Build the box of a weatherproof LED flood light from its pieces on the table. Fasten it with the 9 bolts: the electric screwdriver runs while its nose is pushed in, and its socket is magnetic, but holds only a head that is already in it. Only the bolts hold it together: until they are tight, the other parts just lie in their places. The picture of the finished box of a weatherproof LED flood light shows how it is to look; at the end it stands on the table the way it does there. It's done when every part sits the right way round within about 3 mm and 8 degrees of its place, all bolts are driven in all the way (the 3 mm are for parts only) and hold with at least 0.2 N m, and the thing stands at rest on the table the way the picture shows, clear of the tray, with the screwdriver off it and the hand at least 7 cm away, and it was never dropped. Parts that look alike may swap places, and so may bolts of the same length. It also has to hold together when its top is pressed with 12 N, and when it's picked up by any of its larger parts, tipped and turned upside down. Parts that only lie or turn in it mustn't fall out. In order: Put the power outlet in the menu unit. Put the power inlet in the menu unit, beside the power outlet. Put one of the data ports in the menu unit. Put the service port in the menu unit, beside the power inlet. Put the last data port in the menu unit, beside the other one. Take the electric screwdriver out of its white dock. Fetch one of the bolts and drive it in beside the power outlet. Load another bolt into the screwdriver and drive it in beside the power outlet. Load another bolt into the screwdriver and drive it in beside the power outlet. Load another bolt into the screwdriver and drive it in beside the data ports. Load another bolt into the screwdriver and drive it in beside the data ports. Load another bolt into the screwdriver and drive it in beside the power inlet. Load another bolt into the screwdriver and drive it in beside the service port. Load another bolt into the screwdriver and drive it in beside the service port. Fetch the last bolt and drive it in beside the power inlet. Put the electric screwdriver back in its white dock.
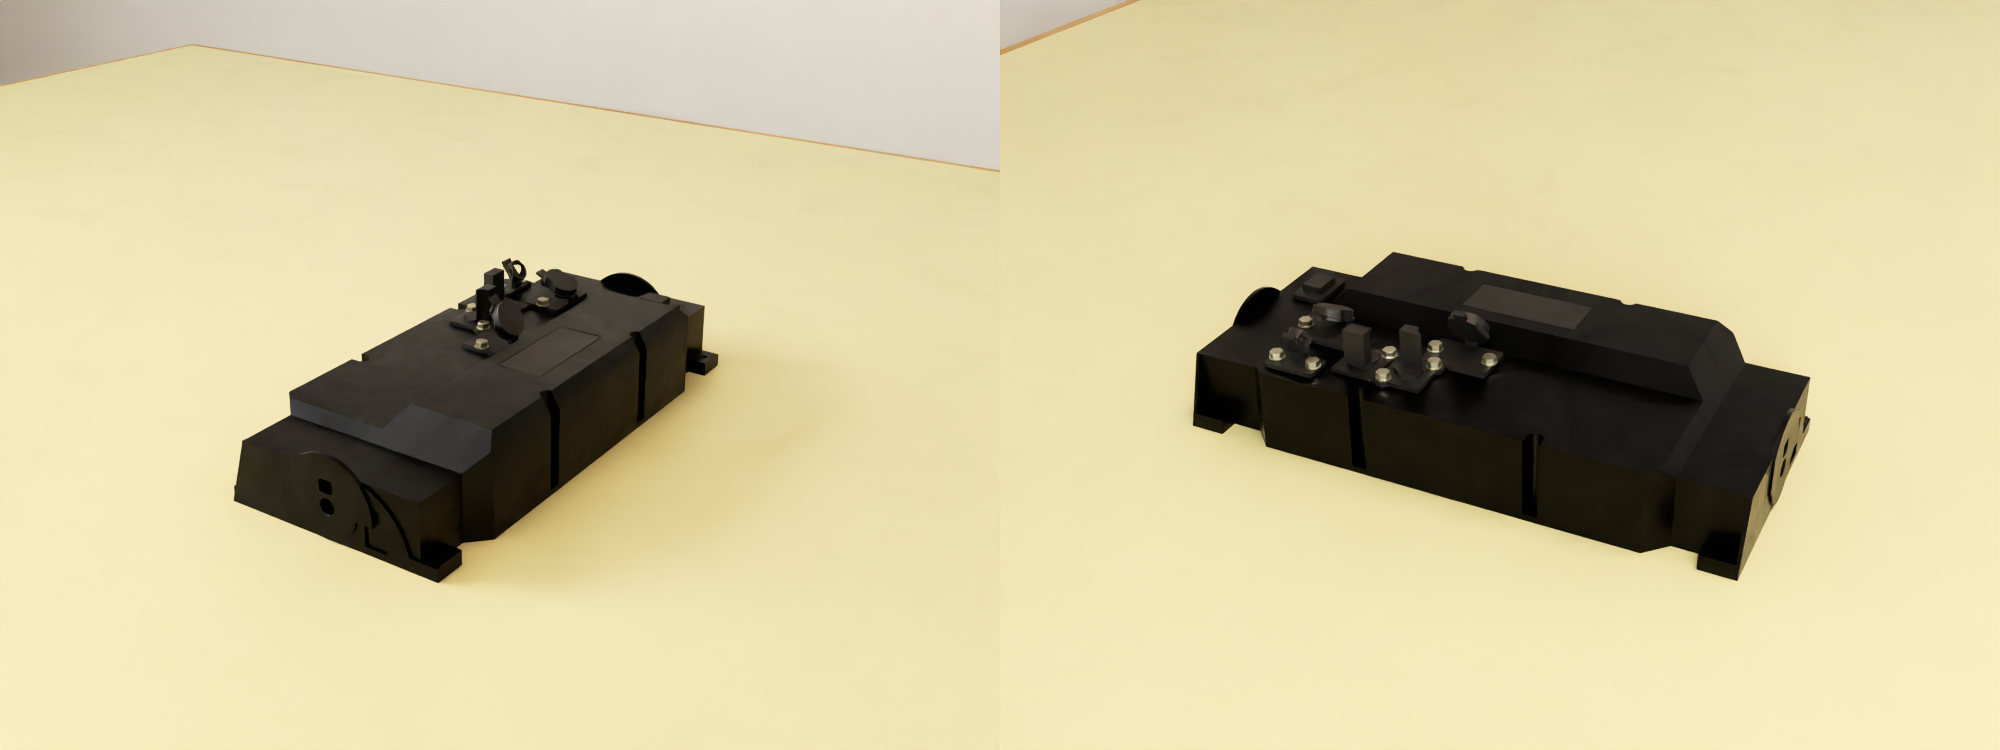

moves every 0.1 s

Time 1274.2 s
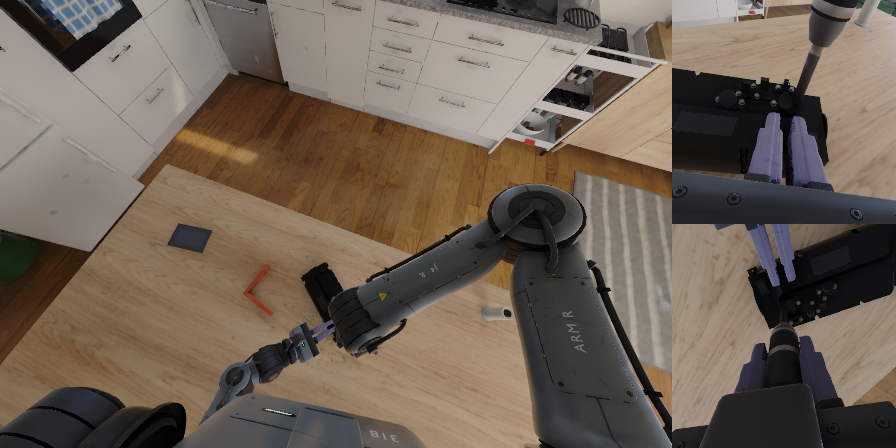C568 R508672243498600504463496593030e565573278 L495699241580542542547500412011e421624155 E510568

hold
R500503500
hold
hold
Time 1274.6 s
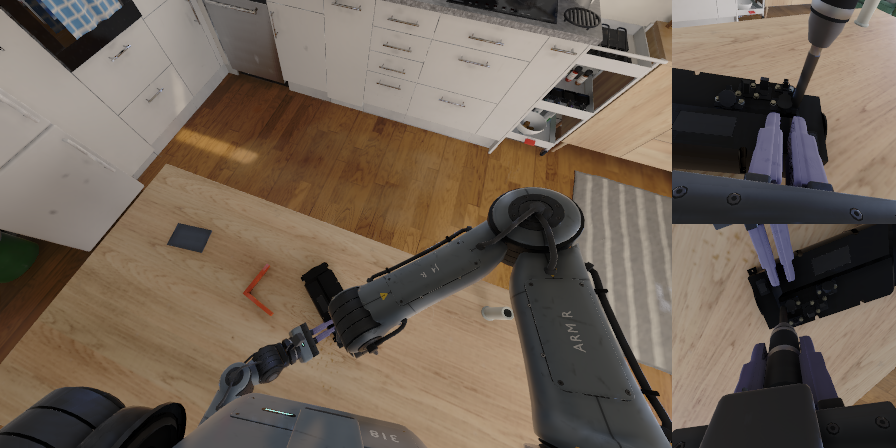C568 R509671243498600504463496593030e567575278 L495698241580543542547500412011e421624155 E510568

hold
R500504499
hold
hold
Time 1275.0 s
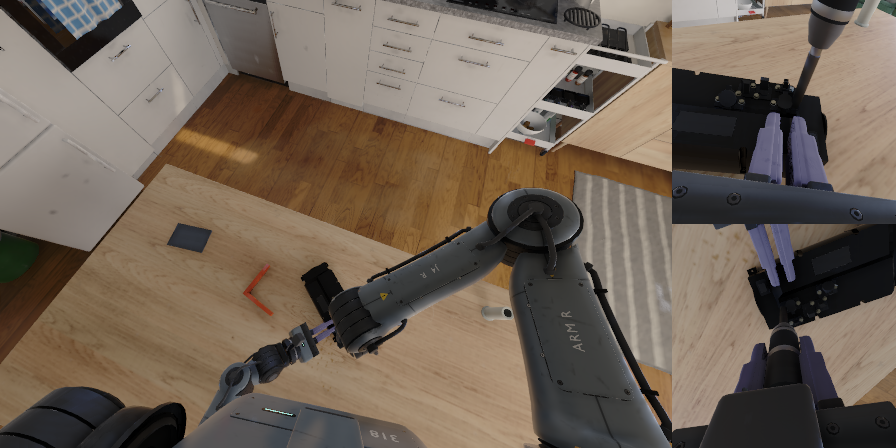C568 R509671243498600504463496593030e567576278 L495698241580543542547500412011e421624155 E510568

R500503500500500500500
R500504500
hold
hold
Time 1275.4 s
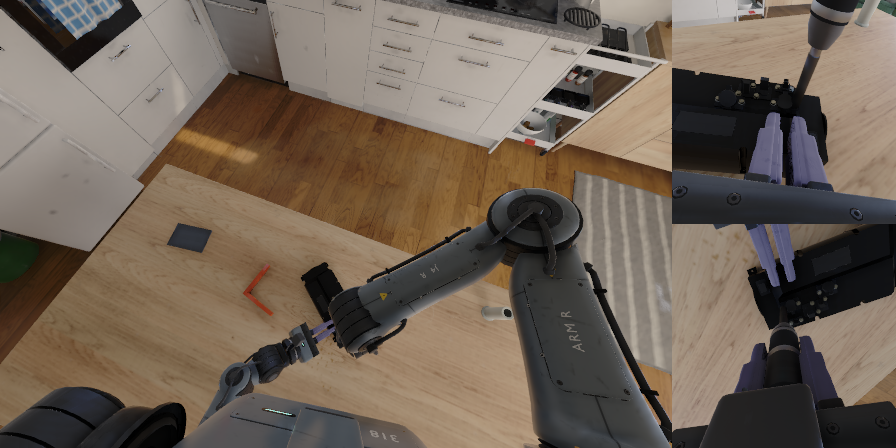C568 R509672243498600504463496593030e566576278 L495698241580542542547500412011e421624155 E510568

hold
hold
R500504500
hold
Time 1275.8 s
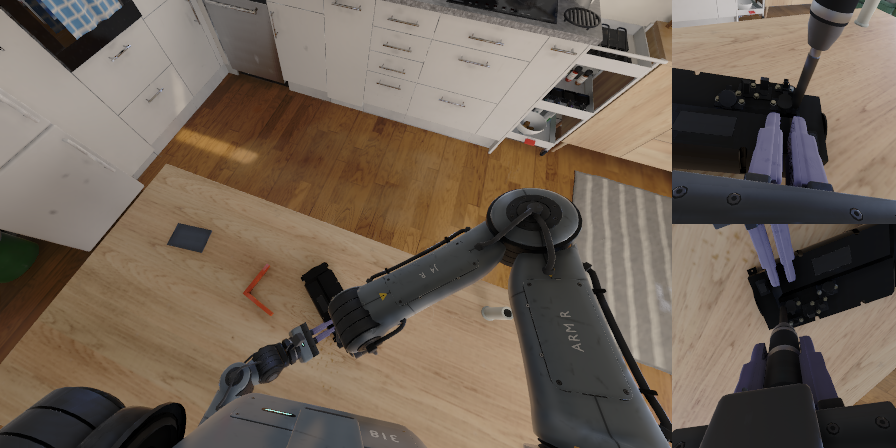C568 R509672243498600504463496593030e566576278 L495698241580543542547500412011e421624155 E510568

hold
hold
hold
hold
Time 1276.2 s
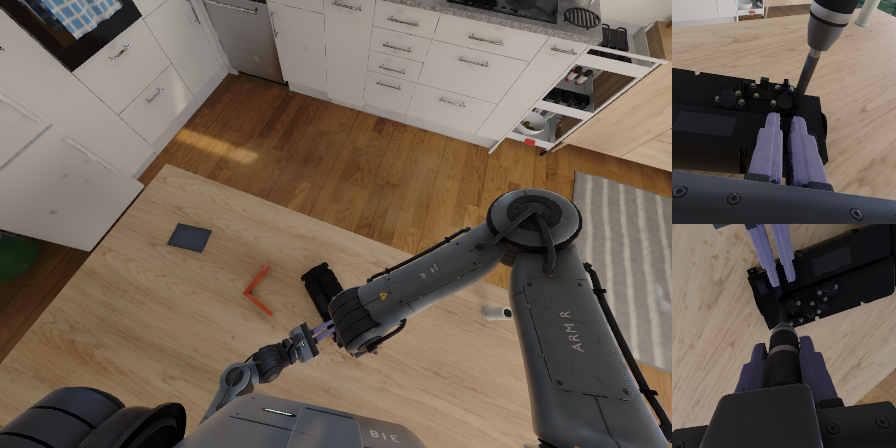C568 R509672243498600504463496593030e566576278 L495698241580542542547500412011e421624155 E510568

hold
hold
hold
R500504500
